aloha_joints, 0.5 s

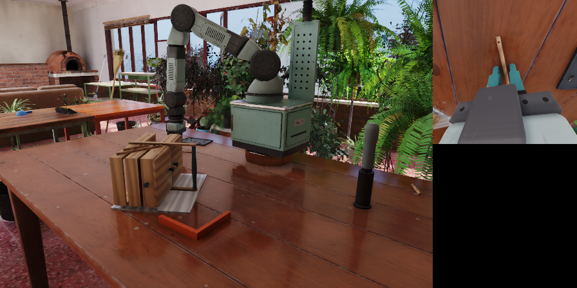R joints 59 55 -2 121 20 5 -14, 188 -360 774, 0 0 -100, -91 -42 0, 22. Camera 1039 683 1165, -70 -66 -27, -68 73 -1
[1.025, 0.964, -0.029, 2.111, 0.347, 0.079, -0.250, 0.24]

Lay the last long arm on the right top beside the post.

[1.026, 0.966, -0.028, 2.110, 0.347, 0.077, -0.250, 0.00]
